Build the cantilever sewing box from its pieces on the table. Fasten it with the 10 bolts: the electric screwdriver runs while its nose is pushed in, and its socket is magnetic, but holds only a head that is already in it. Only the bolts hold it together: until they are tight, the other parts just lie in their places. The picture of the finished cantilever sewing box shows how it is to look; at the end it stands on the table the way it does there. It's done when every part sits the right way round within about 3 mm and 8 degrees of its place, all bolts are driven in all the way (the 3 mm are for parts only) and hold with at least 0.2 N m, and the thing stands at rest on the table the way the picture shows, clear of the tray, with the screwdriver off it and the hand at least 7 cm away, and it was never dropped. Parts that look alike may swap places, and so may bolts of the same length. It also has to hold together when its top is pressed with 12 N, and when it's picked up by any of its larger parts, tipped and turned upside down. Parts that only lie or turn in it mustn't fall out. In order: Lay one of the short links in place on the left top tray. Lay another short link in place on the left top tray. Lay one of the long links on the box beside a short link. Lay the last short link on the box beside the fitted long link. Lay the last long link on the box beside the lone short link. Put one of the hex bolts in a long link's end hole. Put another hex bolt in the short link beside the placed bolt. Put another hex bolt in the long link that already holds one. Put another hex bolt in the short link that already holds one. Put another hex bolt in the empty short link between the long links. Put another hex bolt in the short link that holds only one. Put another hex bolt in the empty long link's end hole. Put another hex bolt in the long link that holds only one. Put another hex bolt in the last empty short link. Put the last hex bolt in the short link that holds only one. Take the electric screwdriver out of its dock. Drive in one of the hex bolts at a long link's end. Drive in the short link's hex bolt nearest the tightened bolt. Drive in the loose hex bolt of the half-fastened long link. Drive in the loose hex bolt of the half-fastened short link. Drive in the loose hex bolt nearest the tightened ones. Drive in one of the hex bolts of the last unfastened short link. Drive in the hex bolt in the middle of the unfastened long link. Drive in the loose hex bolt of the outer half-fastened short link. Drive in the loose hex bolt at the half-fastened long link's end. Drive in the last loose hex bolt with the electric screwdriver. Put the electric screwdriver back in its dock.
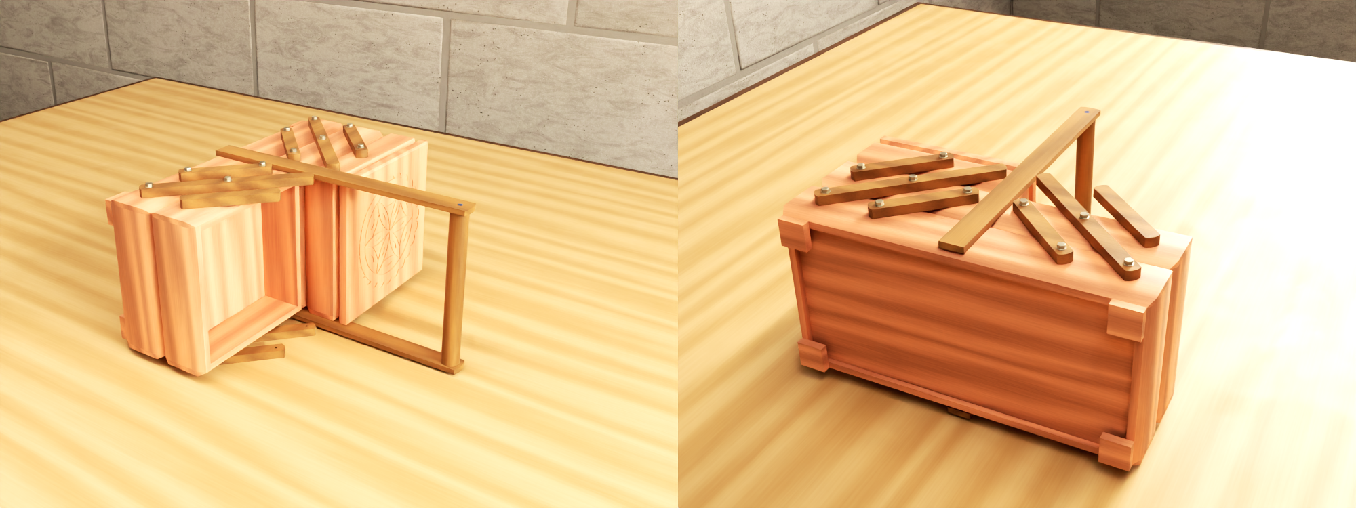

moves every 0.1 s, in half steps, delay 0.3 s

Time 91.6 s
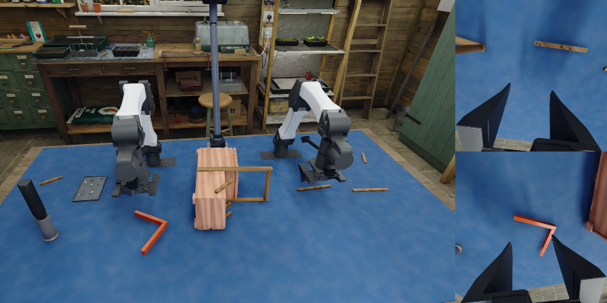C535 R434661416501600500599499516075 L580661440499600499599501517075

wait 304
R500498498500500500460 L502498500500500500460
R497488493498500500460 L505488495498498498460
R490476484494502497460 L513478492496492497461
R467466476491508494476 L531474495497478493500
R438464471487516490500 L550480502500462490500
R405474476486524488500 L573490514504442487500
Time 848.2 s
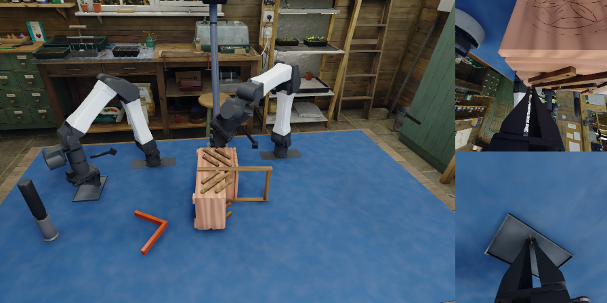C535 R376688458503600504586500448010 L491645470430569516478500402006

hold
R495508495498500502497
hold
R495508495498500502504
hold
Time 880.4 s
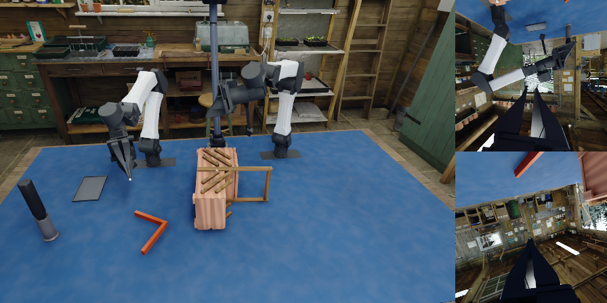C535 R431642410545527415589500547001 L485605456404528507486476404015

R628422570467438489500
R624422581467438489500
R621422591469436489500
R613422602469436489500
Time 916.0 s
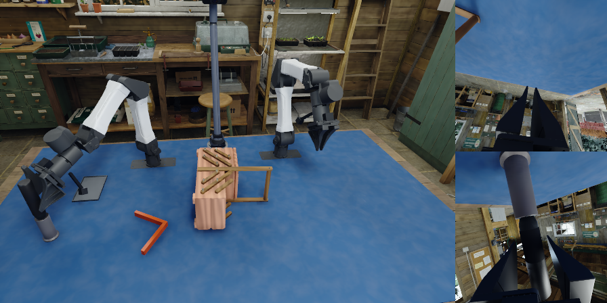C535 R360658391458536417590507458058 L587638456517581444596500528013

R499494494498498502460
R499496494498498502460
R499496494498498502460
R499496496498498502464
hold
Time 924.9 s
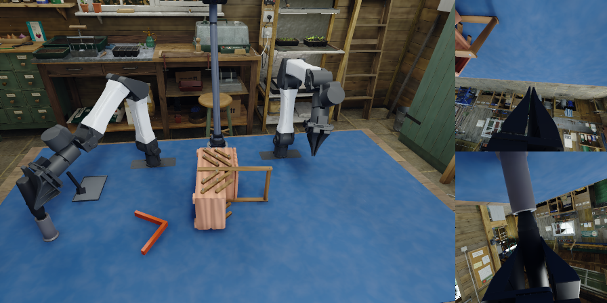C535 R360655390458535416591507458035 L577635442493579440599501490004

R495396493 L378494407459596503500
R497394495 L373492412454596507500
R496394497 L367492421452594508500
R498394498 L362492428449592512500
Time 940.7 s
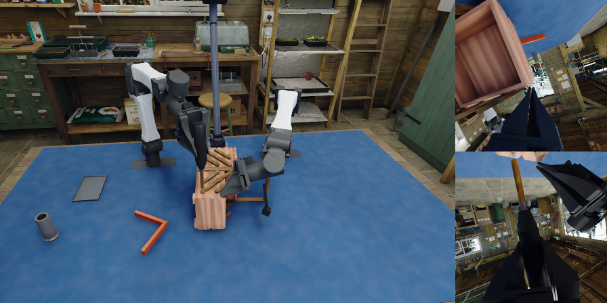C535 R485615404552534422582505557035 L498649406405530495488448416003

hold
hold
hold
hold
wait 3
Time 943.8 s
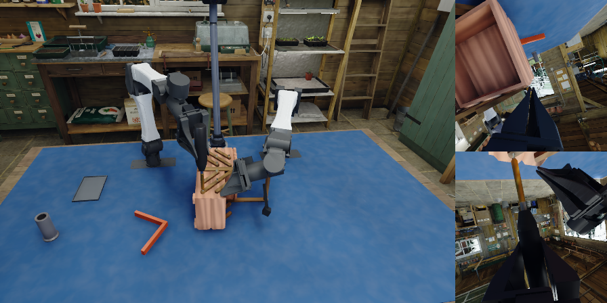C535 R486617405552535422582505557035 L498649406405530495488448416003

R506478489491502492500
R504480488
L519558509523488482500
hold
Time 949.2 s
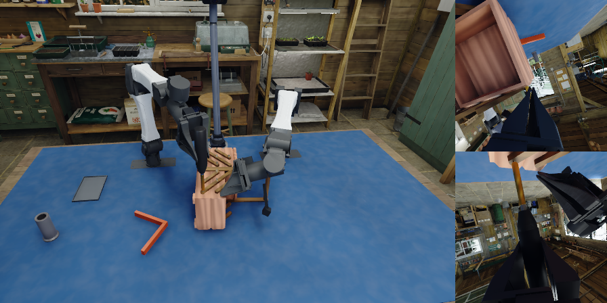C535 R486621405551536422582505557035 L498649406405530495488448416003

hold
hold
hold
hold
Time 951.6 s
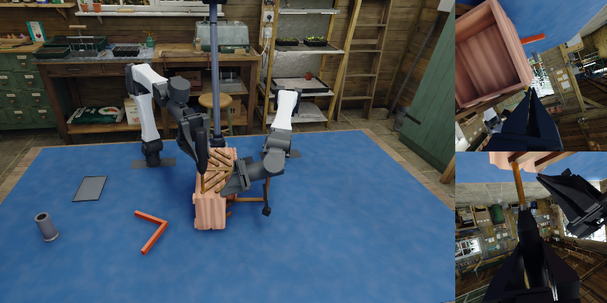C535 R486621405552537423582505557035 L498649406405530495488448416003

hold
hold
hold
hold
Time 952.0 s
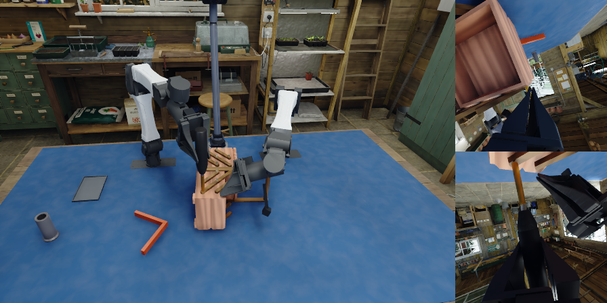C535 R486621405552537423582505557035 L498649406405530495488448416003

hold
hold
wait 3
R484562524
R489538514517502509500
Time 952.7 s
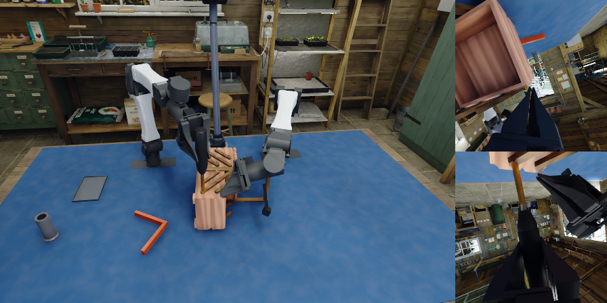C535 R486621405552537423582505557035 L498649406405530495488448416003

R497506504506502501500
R503472496495502495500
R508444489484502487500
R509434485480502485500
R509430483480502485500
R509426483480502485500
R509426483
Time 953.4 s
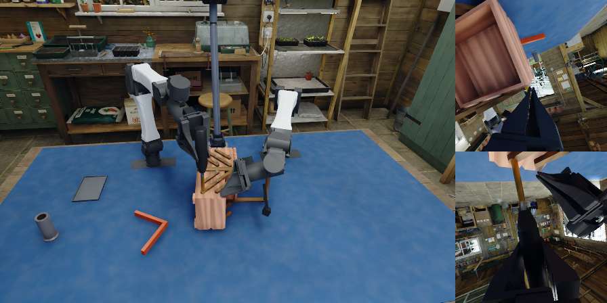C535 R486620405552536423582505558035 L498649406405530495488448416003

R507438485
R506448489487502490500
R507446497489500492500
R507438509489496494500
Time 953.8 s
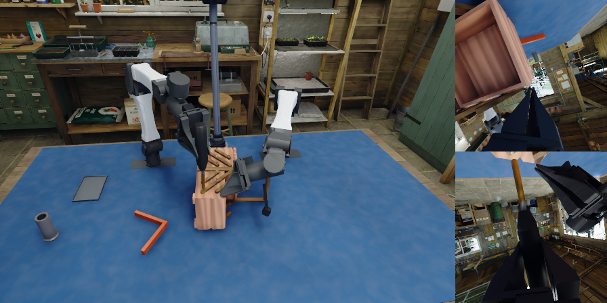C535 R486616404553533422582505557035 L498649406405530495488448416003

R503446529490490496500
R502464549494484499500
R500480561496482501500
R500492559498482502500
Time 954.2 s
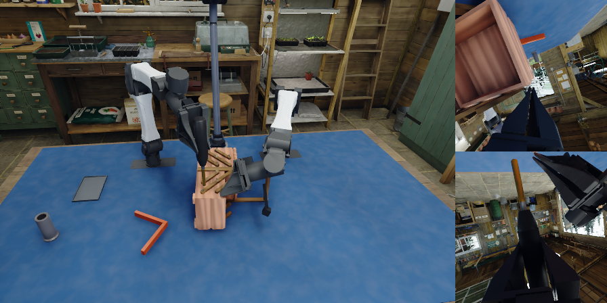C535 R487612404553531421582505557035 L498649406405530495488448416003

R503496541494484499500
R507488519491490494500
R512482504487492492500
R513476494
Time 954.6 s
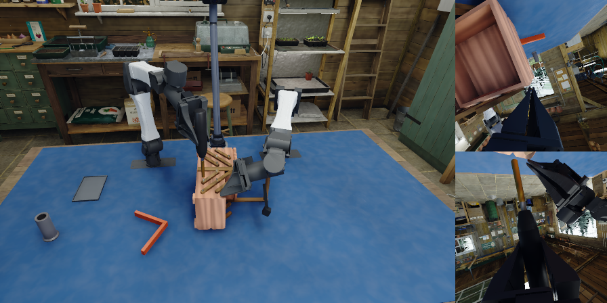C535 R486610412558533425578506563035 L498649406405530495488448416003

R515472492484496489500
R518466491
R518462491
hold
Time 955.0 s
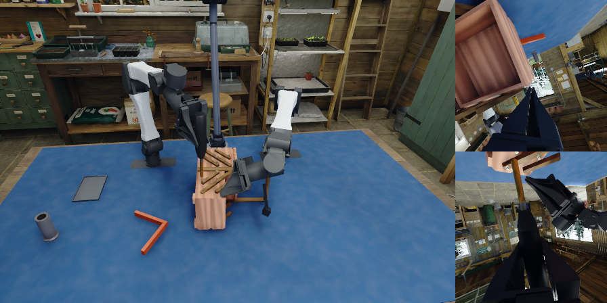C535 R485614416559537428575506565035 L498649406405530495488448416003

hold
hold
hold
hold
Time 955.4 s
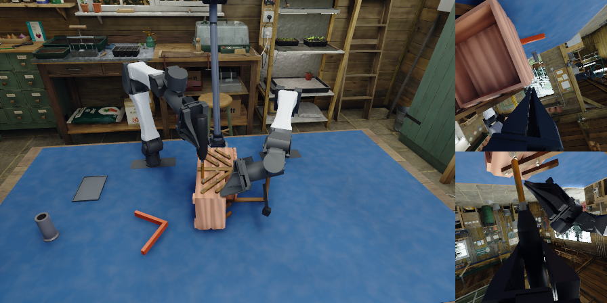C535 R486616417560537429575506566035 L498649406405530495488448416003

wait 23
R512458486
R514460486
R515462484
R515464484
R513466484
R511466484
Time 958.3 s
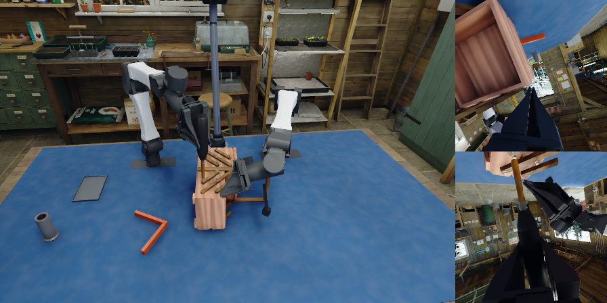C535 R486616417560536429575506566035 L498649406405530495488448416003

R509468485486500489500
R508470487487500492500
R508472489
R506478491489500492500
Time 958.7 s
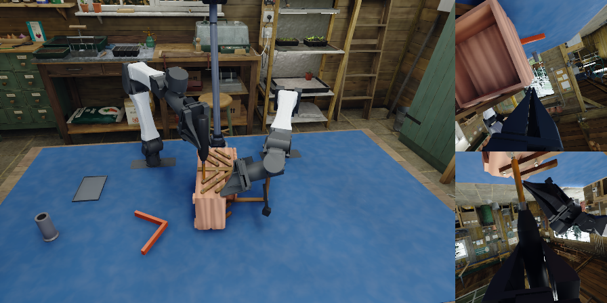C535 R487617417561536429574506567035 L498649406405530495488448416003

R506480491491500492500
R505482493493500495500
R505482493
hold
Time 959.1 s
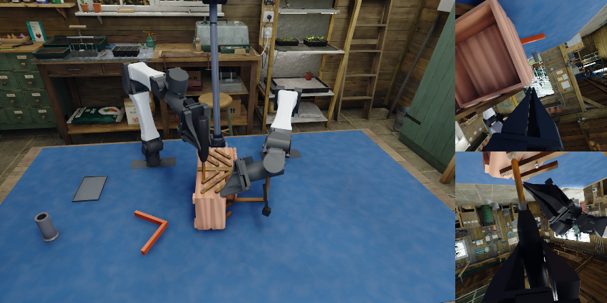C535 R487617417561536429574506567035 L498649406405530495488448416003

R505482493
hold
hold
hold
hold
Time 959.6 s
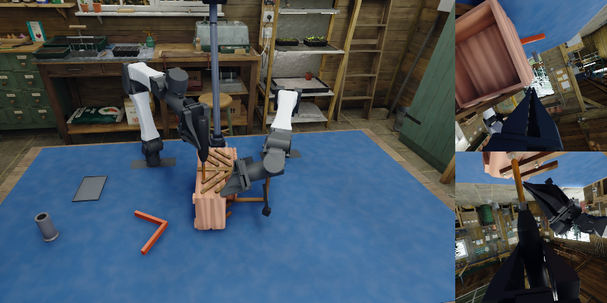C535 R486617417561536429574506567035 L498649406405530495488448416003

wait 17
R503498496498500498500
R500522502506500503500
R492548511514500511500
R487574520522502516500
R482580523525502518500
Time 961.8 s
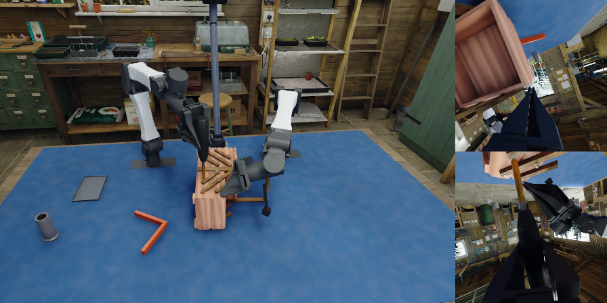C535 R487618417561536429574506567035 L498649406405530495488448416003

R482576523525502518500
hold
hold
hold
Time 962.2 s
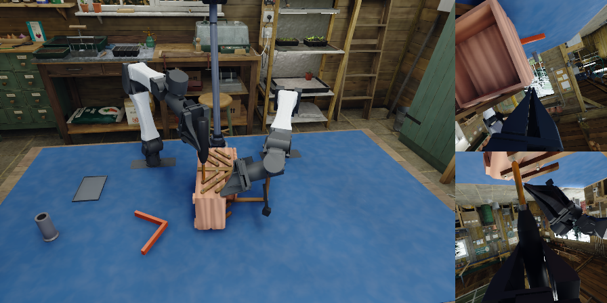C535 R486619417560537429574507566035 L498649406405530495488448416003

hold
hold
hold
hold
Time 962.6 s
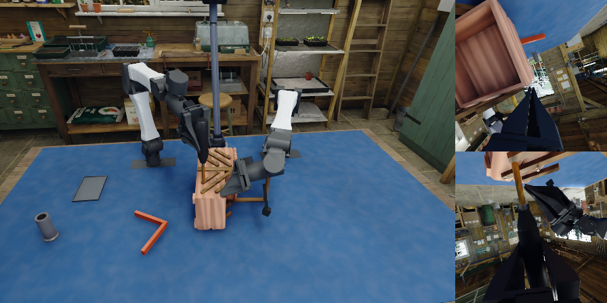C535 R487621417560538429575506566035 L498649406405530495488448416003

hold
hold
hold
hold
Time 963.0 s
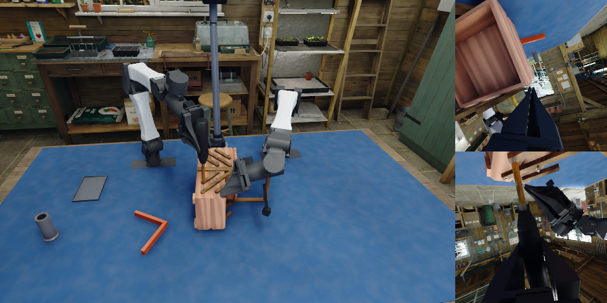C535 R486621417559538429575506566035 L498649406405530495488448416003

hold
hold
hold
hold
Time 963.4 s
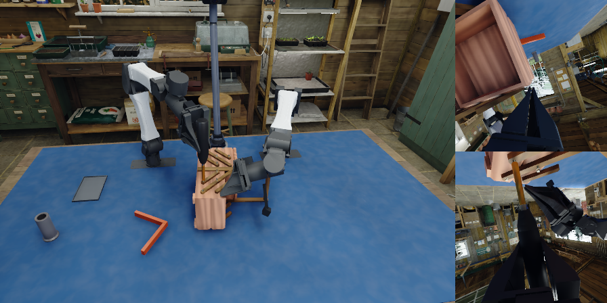C535 R486621417559538429575506566035 L498649406405530495488448416003

hold
hold
hold
hold
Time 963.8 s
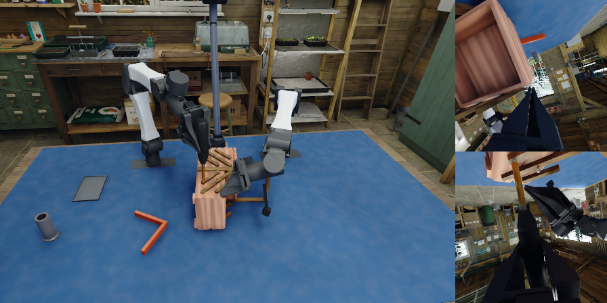C535 R486621417559538429575506566035 L498649406405530495488448416003

hold
hold
hold
hold
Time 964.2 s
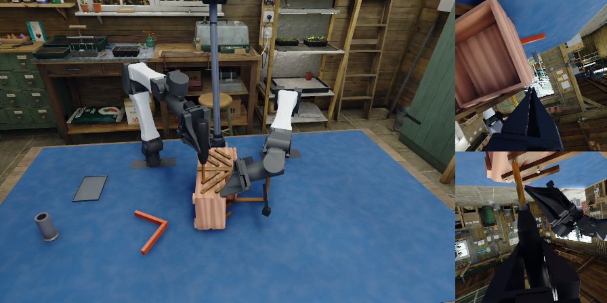C535 R486621417559538429575506566035 L498649406405530495488448416003

hold
hold
hold
hold
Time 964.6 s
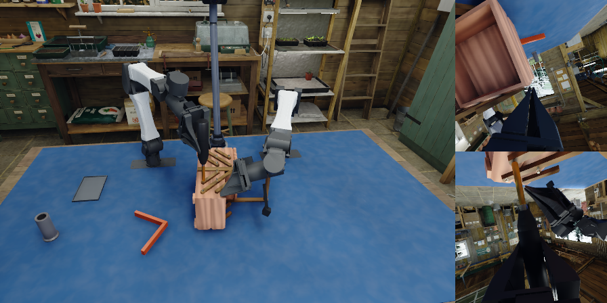C535 R486621417559538429575506566035 L498649406405530495488448416003

hold
hold
hold
hold
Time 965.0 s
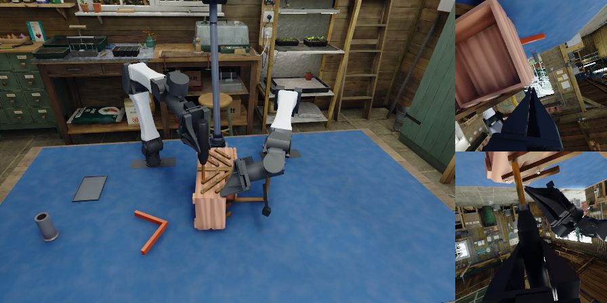C535 R487621417559538429575506566035 L498649406405530495488448416003

hold
hold
hold
hold
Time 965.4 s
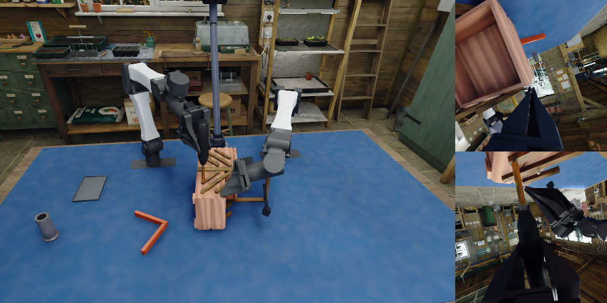C535 R487621416559538429575506566035 L498649406405530495488448416003

hold
hold
hold
hold
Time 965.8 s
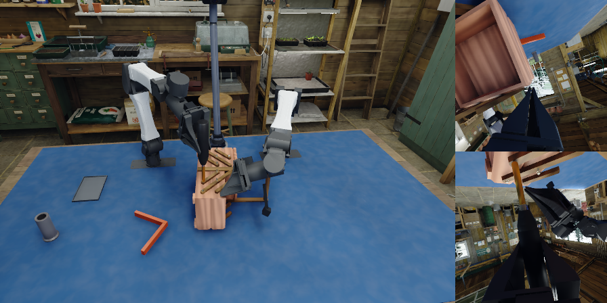C535 R487621416559538429575506566035 L498649406405530495488448416003

hold
hold
hold
hold
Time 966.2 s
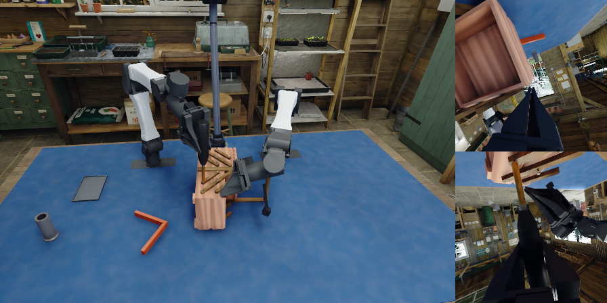C535 R487621417560538429574506566035 L498649406405530495488448416003

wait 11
R487538516516500511500
R497508508506500503500
R502476498495500495500
R508450491486500488500
R510438487480500485500
R511432486480500485500
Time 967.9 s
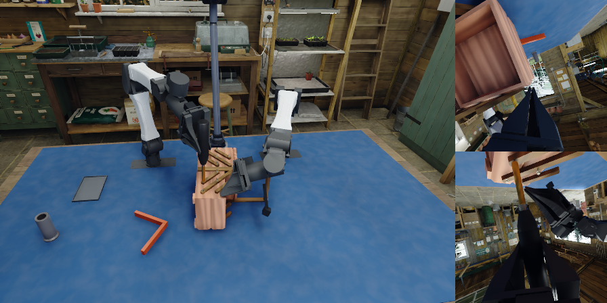C535 R487621417560538429575506566035 L498649406405530495488448416003

R512428486
R512426486
R512436488
R510452491487500490500
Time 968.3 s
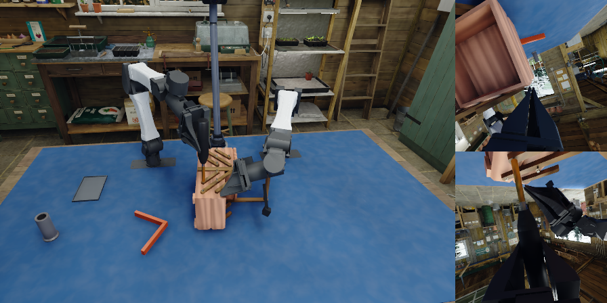C535 R487619417560537429575506566035 L498649406405530495488448416003

R510456491491500492500
R512450492493502493500
R526450490
R546458491495504493500
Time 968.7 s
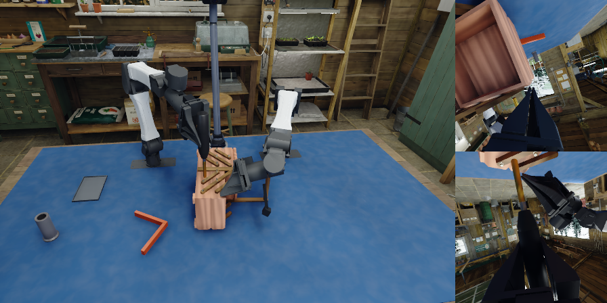C535 R487614416561532428575506566035 L498649406405530495488448416003

R556470491
R557474489493506491500
R542476489492508488500
R524476488
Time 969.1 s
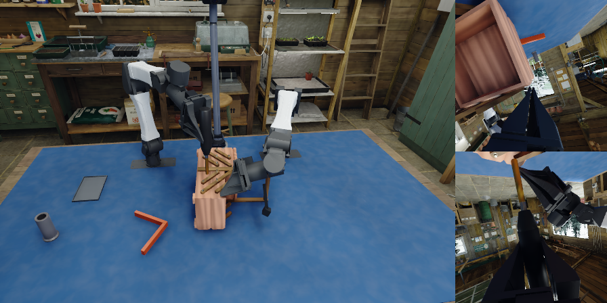C535 R490610416562533428574507567035 L498649406405530495488448416003

R514474488488508486500
R510476487
R510474489
R512466490
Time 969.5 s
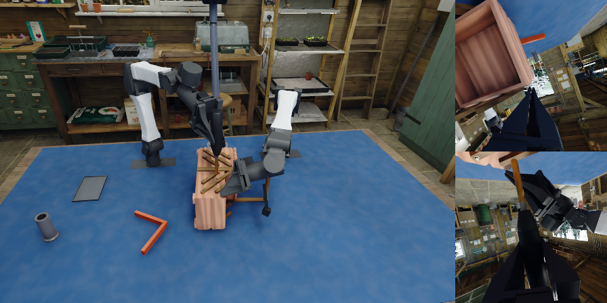C535 R497612417561535429574506567035 L498649406405530495488448416003

R514458488
hold
hold
hold
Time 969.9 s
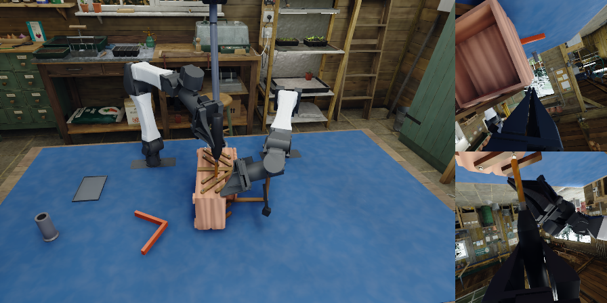C535 R497615418560537429575506566035 L498649406405530495488448416003

hold
R510458487
hold
hold
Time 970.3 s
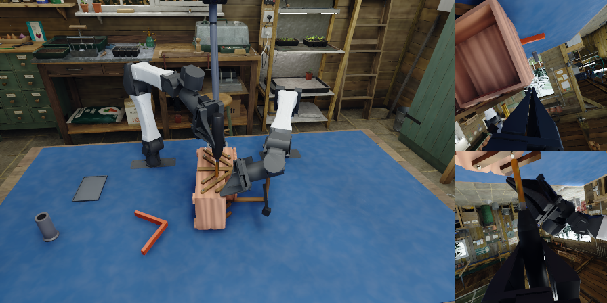C535 R497615418560536428575506565035 L498649406405530495488448416003

hold
hold
hold
hold
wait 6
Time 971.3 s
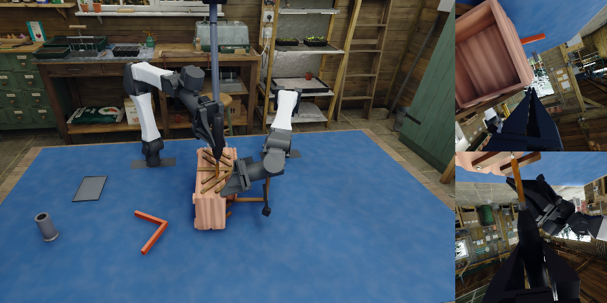C535 R497615418560536428575506565035 L498649406405530495488448416003

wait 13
R508456487
R507458485
R507462483
R509464485
R511464486
R510462487
R510462487
R508466487488500486500
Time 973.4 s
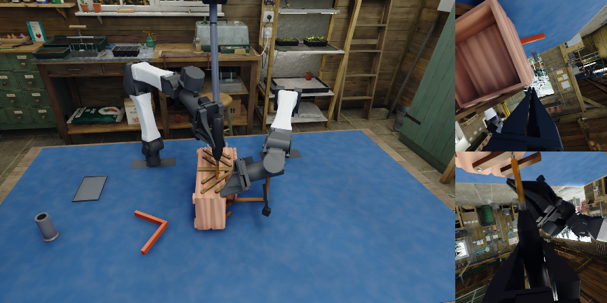C535 R497616417559536428576506565035 L498649406405530495488448416003

R508470487490500488500
R508474489
R507476493491500490500
R507480493493500491500
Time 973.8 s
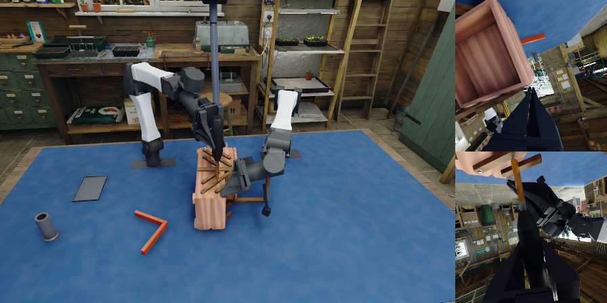C535 R497617417559536428576506565035 L498649406405530495488448416003

R507478493
hold
hold
hold
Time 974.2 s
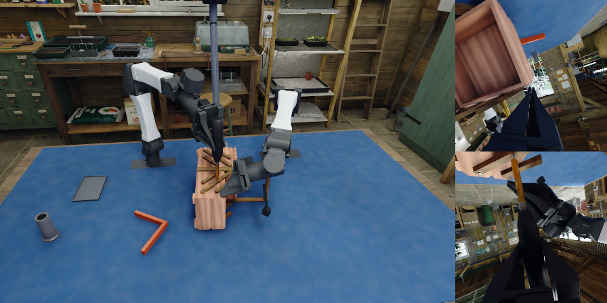C535 R497618417559536428576505565035 L498649406405530495488448416003

hold
hold
hold
hold
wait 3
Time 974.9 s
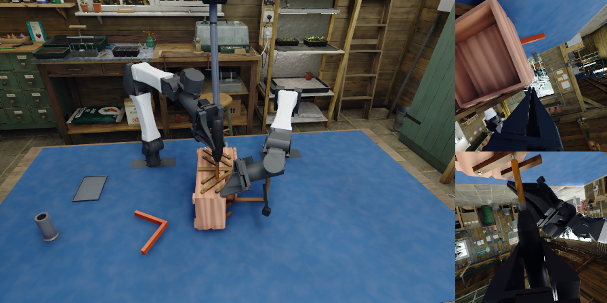C535 R497618417559536428576505565035 L498649406405530495488448416003

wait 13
R503486494495500495500
R498508500502500500500
R493534507509500508500
R485562516518500515500
R480580523523500520500
R480578525523500520500
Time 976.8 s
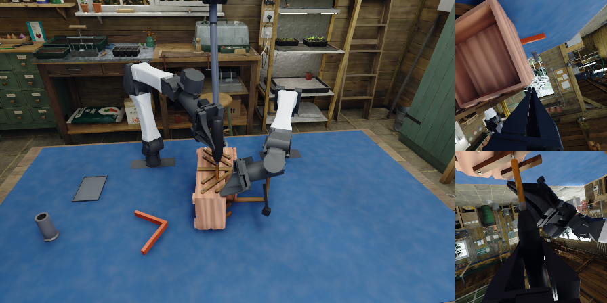C535 R497618417559536428576505565035 L498649406405530495488448416003

hold
hold
hold
hold
